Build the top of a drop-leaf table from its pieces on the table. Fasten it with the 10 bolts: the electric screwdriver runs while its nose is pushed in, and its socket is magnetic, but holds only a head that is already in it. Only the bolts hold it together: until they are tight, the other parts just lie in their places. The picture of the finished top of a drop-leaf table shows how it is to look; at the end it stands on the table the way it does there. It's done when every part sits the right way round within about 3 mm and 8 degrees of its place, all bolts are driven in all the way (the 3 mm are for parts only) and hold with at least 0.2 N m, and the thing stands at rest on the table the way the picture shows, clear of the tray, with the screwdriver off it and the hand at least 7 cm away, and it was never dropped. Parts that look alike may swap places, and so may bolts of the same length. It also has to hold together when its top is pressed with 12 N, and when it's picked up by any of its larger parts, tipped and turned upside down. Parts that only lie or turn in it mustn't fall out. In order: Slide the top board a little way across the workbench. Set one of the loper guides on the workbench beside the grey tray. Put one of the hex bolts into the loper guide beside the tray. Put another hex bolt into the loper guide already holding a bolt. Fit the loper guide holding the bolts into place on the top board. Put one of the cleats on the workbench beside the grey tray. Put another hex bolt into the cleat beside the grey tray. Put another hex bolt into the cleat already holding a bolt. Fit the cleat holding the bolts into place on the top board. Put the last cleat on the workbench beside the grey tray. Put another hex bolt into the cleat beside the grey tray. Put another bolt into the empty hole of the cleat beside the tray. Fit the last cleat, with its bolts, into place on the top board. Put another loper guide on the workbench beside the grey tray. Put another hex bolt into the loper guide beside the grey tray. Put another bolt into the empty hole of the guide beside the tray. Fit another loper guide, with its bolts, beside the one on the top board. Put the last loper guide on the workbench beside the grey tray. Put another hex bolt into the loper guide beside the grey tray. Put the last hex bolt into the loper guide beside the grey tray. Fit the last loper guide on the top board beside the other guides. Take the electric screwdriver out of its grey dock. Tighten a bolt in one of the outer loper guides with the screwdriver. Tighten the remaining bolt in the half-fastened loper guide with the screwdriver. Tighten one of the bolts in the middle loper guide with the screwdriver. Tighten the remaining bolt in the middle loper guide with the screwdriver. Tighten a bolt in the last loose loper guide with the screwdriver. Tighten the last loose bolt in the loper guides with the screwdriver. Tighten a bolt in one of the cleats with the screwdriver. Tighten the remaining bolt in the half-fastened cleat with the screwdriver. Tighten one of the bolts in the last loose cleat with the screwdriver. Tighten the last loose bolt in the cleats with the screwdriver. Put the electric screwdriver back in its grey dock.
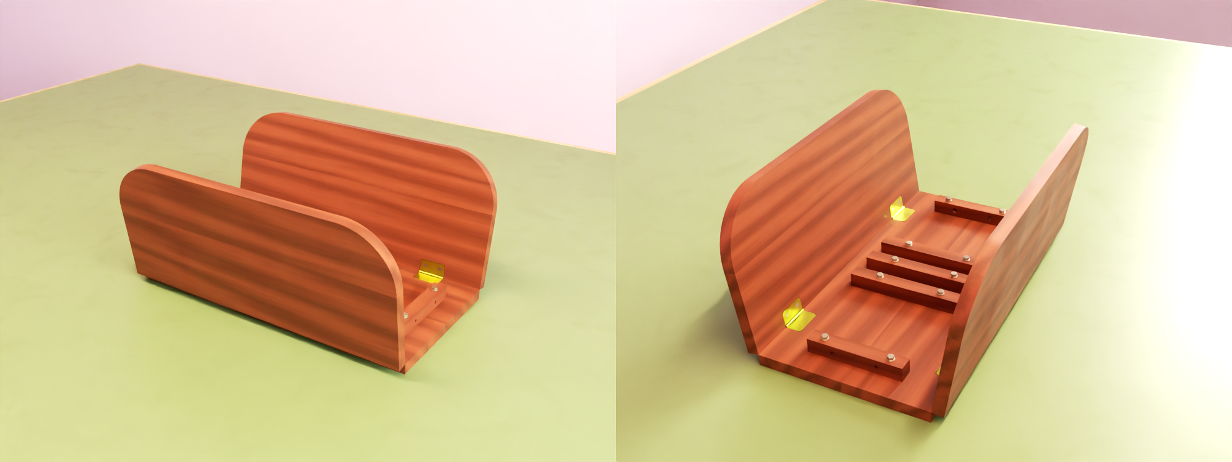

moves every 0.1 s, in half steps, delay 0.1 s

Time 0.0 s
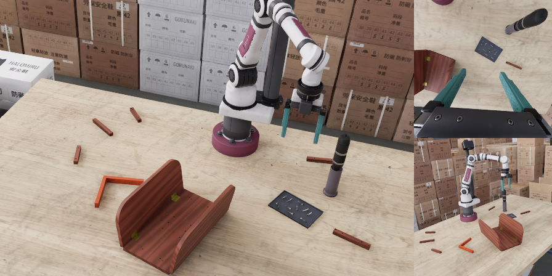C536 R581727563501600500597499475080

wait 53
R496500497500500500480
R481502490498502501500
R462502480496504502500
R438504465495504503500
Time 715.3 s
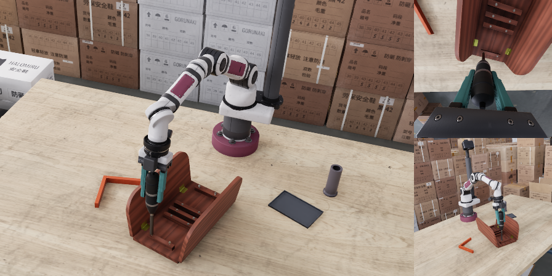C536 R479755524494599488593501462037

hold
hold
R498506501
hold
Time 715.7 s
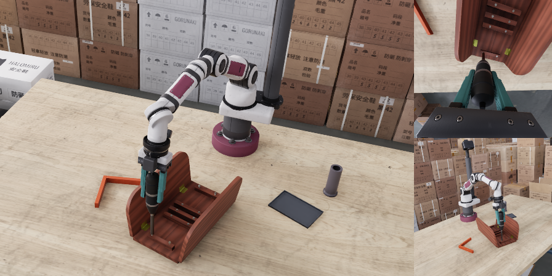C536 R479755524495599487592500462037

hold
hold
hold
hold
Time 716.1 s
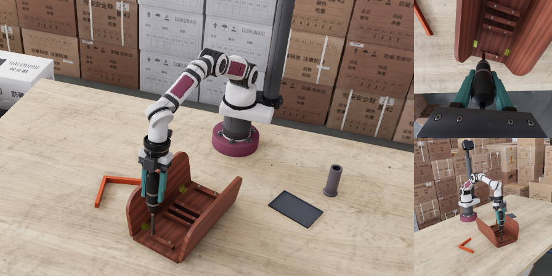C536 R480755524496599488593499462037

R499508503
hold
R503506501
hold
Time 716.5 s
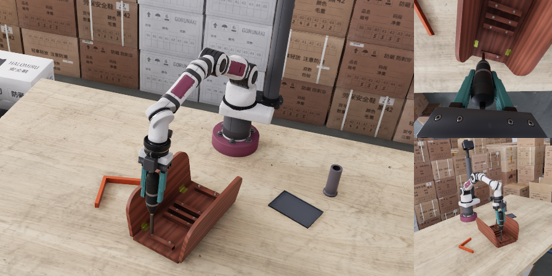C536 R480755525495599488592500462037

hold
hold
hold
R505508502
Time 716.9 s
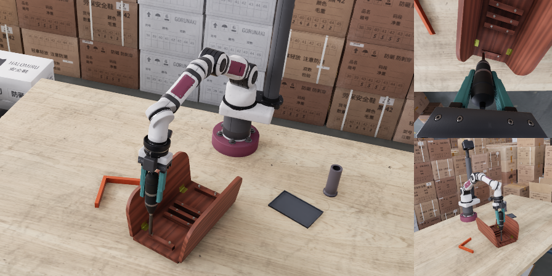C536 R479755525494599488592502462037

hold
hold
hold
hold
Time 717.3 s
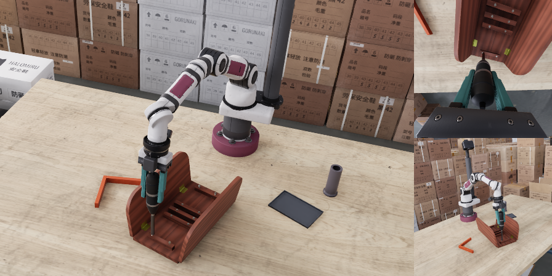C536 R479755524495599487592500462037

hold
hold
hold
R497506499
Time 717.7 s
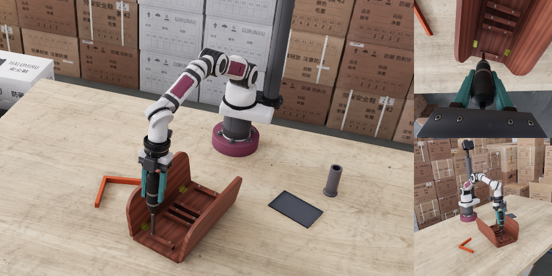C536 R480755524496599488592499462037

hold
hold
hold
hold
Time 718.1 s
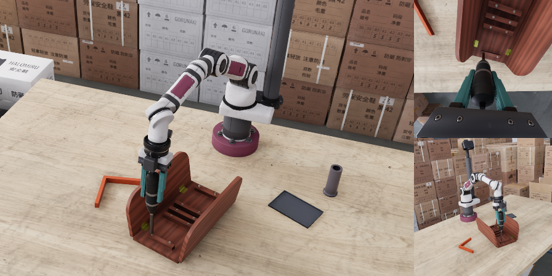C536 R479755525495599489592501462037

hold
hold
hold
hold
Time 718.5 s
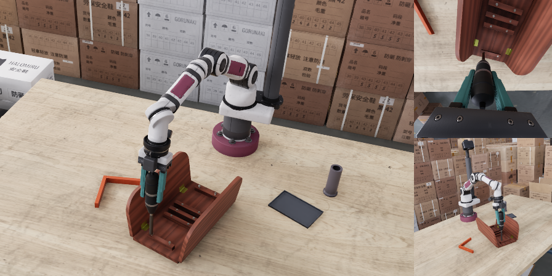C536 R479755524494599488593501462037

hold
hold
R498506501
hold
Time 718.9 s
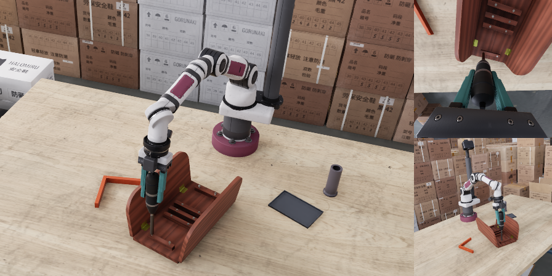C536 R479755524494599488592501462037

R502506499
R501506497
R502508499
hold
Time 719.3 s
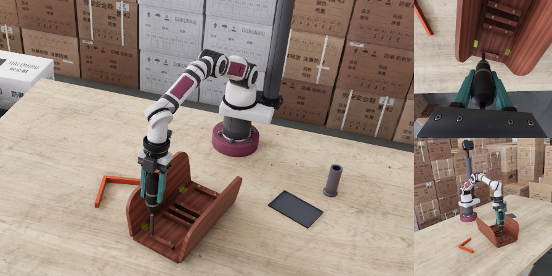C536 R479756524495599489592500462037

R503504501
R502506504
hold
R499504503
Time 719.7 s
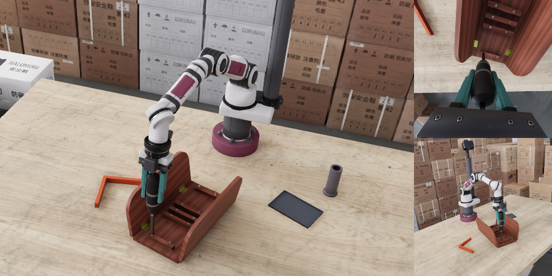C536 R480756525494599488593501462037

R498504501
R497506499
hold
R499504498
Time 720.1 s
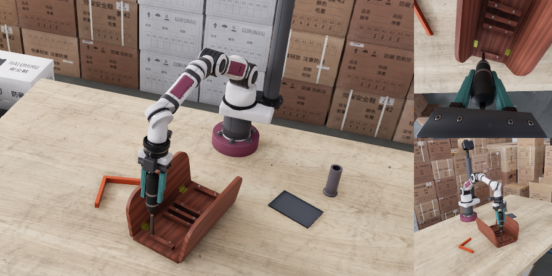C536 R479756525495599488592500462037

R499506498
R501506497
R502506499
hold
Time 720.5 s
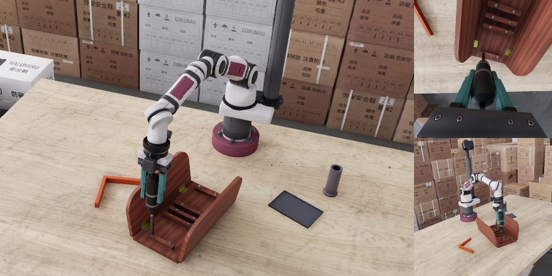C536 R479756524495599489592500462037

R503504501
hold
R501506502
R499506503
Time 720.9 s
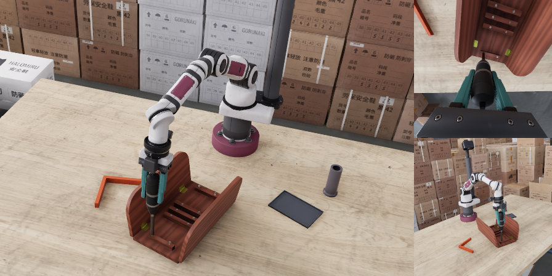C536 R480756524494599488593501462037

hold
R498504501
R497504499
R499506498
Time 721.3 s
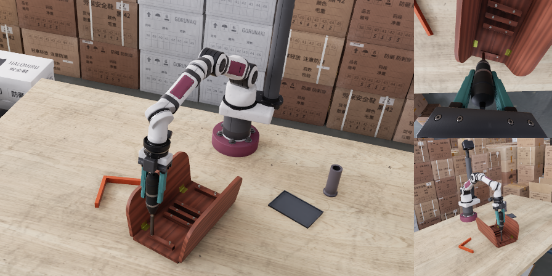C536 R479756525495599488593500462037

hold
R502506499
hold
hold
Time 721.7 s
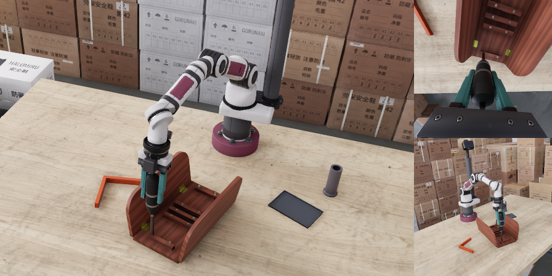C536 R479756524495599488592500462037

hold
hold
R500504500
hold
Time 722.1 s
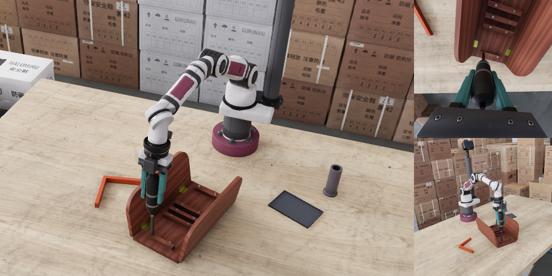C536 R480756524495599488592500462037

hold
R500506500
R500508500
R500508500
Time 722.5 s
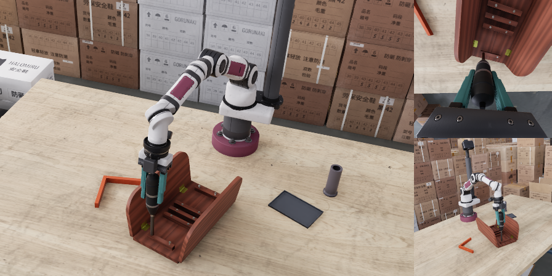C536 R479756524495599488592500462037

R500508500
R500508500
hold
R500508500
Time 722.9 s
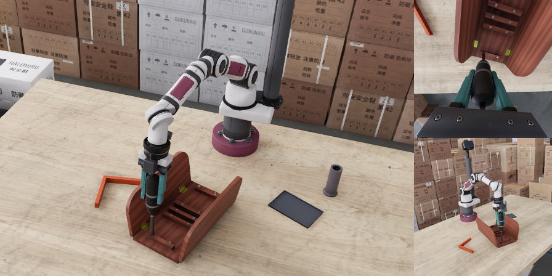C536 R479757524495599488593500462037

R500510500
hold
hold
hold
